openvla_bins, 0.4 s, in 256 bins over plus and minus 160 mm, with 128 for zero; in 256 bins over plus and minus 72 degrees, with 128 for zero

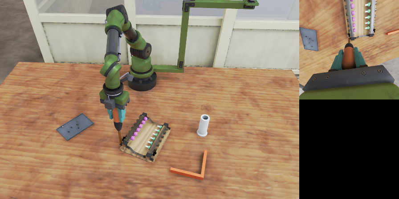R -123 64 931, 0 74 68, 92 26 -29, 32. Camera 884, 0 -74 -68

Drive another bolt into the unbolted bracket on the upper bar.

128 130 129 128 128 128 42
